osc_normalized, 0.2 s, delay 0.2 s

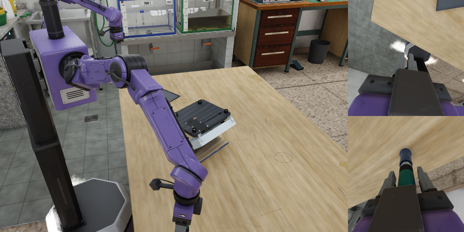R 163 -784 127, -7 6 -100, -65 -76 0, 58. L 400 300 263, 0 0 -100, 0 -100 0, 10. Base. Camera -98 -1206 827, 42 73 -55, 86 -51 -1

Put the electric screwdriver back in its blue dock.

[-0.002, 0.004, 0.103, 0.000, 0.000, 0.000, -0.24, 0.000, 0.000, 0.000, 0.000, 0.000, 0.000, 0.78, 0.000, 0.000, 0.000]
